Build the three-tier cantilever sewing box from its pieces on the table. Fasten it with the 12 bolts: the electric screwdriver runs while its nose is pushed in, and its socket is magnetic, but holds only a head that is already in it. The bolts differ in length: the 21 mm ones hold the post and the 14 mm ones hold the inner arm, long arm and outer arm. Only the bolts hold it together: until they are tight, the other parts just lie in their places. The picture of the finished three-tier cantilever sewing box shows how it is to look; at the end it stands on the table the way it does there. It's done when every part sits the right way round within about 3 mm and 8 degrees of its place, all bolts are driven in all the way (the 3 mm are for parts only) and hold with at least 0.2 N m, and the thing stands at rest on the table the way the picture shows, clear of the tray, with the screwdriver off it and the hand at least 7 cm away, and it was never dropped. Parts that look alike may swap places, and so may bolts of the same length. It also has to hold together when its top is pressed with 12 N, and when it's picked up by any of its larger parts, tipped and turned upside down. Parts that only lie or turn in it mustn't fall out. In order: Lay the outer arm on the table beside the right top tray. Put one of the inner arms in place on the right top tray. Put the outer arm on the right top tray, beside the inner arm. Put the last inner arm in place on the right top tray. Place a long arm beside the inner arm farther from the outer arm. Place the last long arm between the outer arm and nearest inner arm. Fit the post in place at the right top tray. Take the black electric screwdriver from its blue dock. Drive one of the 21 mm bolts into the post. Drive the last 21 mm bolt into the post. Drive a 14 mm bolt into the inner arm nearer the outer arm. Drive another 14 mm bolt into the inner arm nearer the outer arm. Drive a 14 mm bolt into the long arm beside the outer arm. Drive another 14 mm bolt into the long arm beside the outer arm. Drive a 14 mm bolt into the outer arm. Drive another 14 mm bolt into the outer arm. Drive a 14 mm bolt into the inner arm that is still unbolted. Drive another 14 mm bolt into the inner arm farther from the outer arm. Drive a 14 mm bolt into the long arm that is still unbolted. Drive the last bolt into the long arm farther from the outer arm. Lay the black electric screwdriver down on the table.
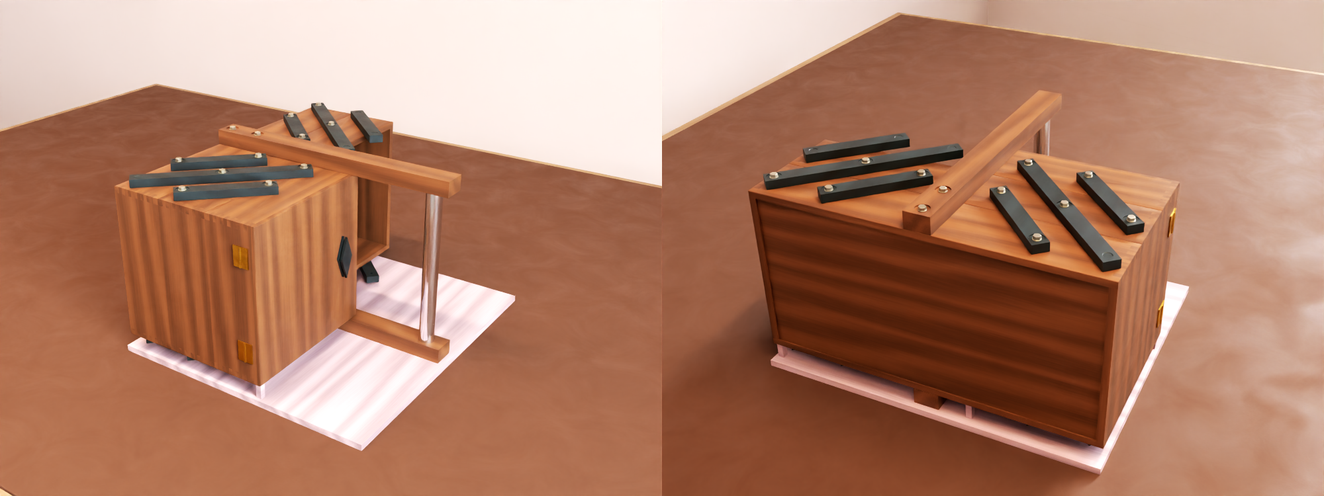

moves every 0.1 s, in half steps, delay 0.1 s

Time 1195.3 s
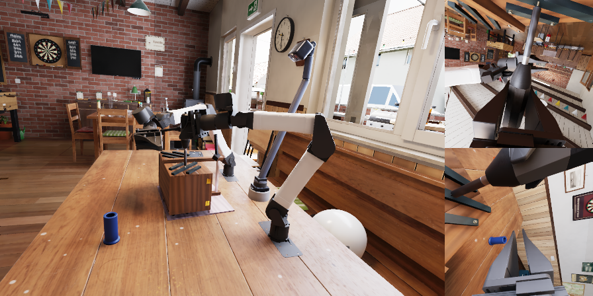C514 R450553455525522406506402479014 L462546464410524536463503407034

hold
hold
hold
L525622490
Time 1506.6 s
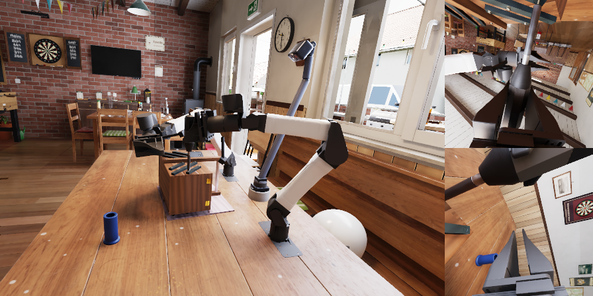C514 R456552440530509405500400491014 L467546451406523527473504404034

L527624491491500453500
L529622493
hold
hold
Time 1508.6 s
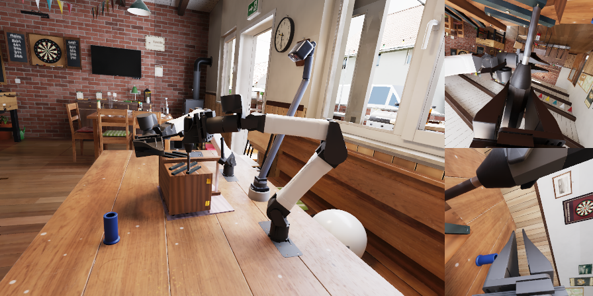C514 R456552440530509405500400491014 L467547451407524527473504404034

hold
hold
hold
hold
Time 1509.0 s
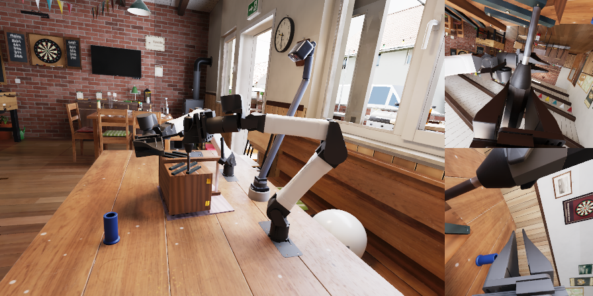C514 R456552440530509405500400491014 L467547451407524527473504404034

hold
hold
hold
hold
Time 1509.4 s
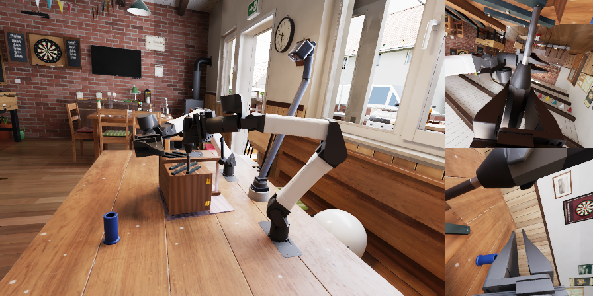C514 R456552440530509405500400491014 L467547451407524527474504404034

hold
hold
L525600494
hold
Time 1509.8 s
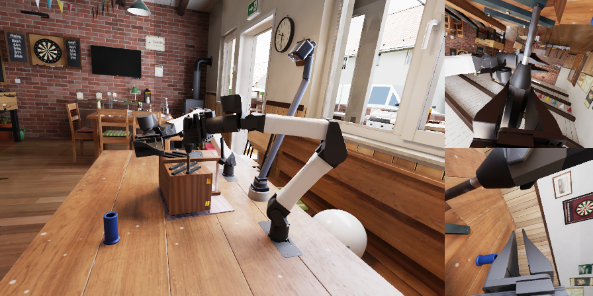C514 R456552440530509405500400491014 L467547451407524527474504404034

hold
R490516497500504504508 L525602494
R473486511497510514500 L522610496490500461500
R447466529494518523500 L524616496490498459500
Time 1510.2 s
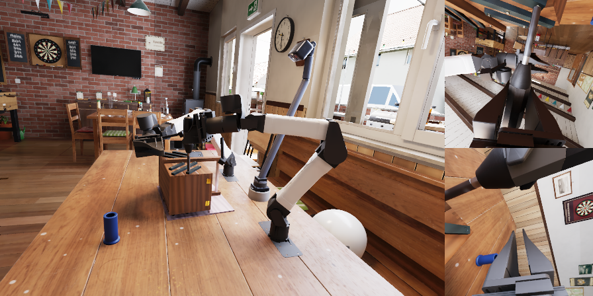C514 R456552440530509405500400491022 L467547451407525527474504404034

R415466546495528530500 L527624495488498457500
R383470563499536534500 L529628493488498455500
R361474581502542538500
R358476590504544543500
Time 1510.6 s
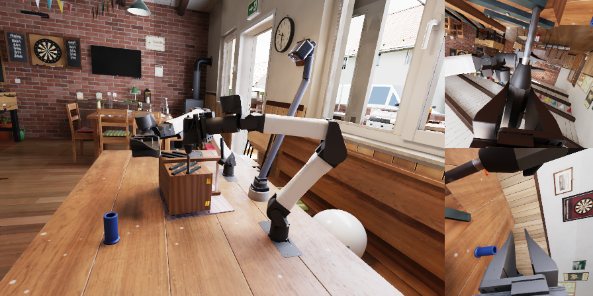C514 R446554444520511403507401490022 L467548451407525526474504404034

R366478595506544545500
R375484600510540543500 L531626493486500454500
R383490605514538544500
R388506611518538540500
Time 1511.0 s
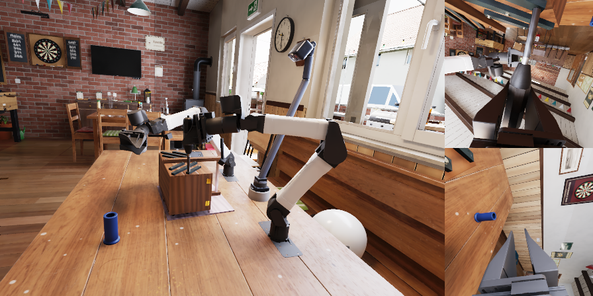C514 R425556457498516401519403484022 L467548451407525526474504404034

R394526618523536534500 L531626493487500452500
R399540625527536531500
R407544629531534529500 L531626491
R412548634533532527500
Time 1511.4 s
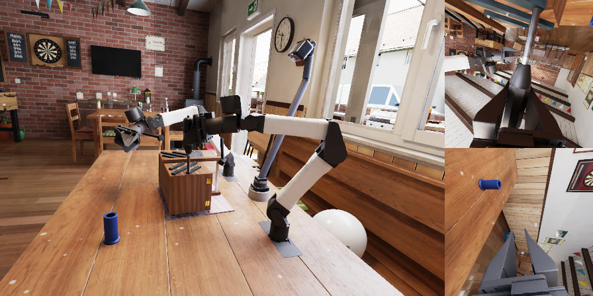C514 R409560473479523405529408472022 L467548451407526526474505403034

R420546637536530526500 L533626491
R428544641538528526500
R435542646540526524500
R445542651540524524500 L533628493487500452500
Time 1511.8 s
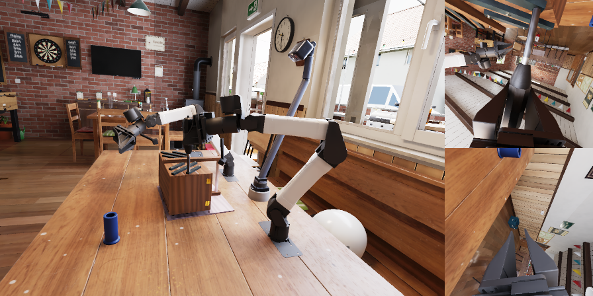C514 R396568491463533413532417455022 L467548451407525526474505403034

R452542654542522522500
R460540657542520520500
R468540660545518517500
R476540662547516515500
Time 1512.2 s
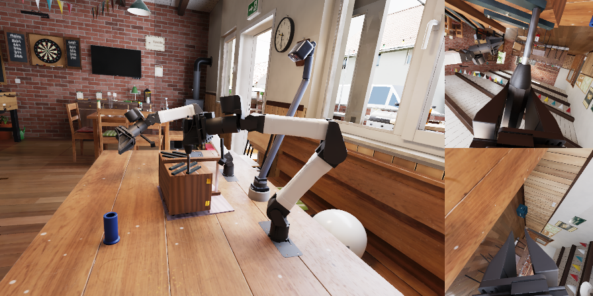C514 R387575511450542424533428439022 L467548451407526526474505403034

R486540663547514513500
R494538664547512511500
R502536665547510509500 L533628493
R510536666548508505500 L529614495488500459500
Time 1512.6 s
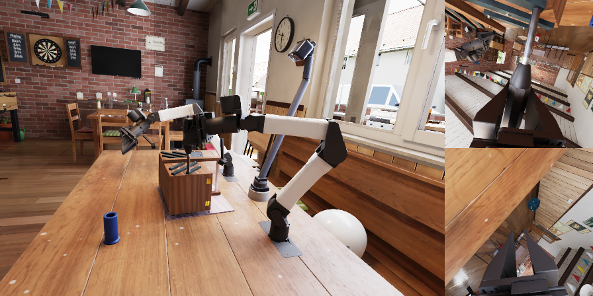C514 R382582533443552437530442424022 L467548451407526526474505403034

R519536667548508503500 L518580498493500471500
R527536668548506501500 L510542501497500486500
R535532668548504499500 L501502506500500500500
R546530665549502495500 L497478508503500510500
